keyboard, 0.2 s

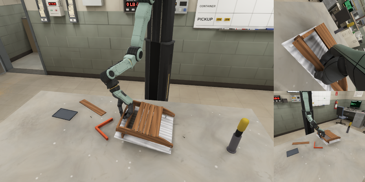R -90 675 808, -16 95 -28, 98 11 -19, 0, tips 20 48 148, 28 64 149, 5 68 149, -17 69 144. Base. Camera 768, -1 53 85, 100 1 0

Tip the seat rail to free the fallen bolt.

> a5 f13 w3 k1 e1 l2
